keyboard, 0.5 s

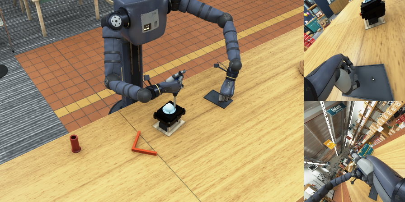R 138 1091 1417, 48 -11 87, 86 -12 -49, 0, tips 68 94 79, 22 37 75, 5 29 65, -11 28 64, -28 40 74. L 395 1393 1547, -14 99 10, 30 -5 95, 6, tips 18 -32 107, 18 -62 108, 6 -43 74, -10 -40 66, -21 -39 59. Base. Camera 1415, 0 67 74, 100 1 0

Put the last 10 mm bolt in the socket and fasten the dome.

L> a10 f1 w14 k1 e20 j2
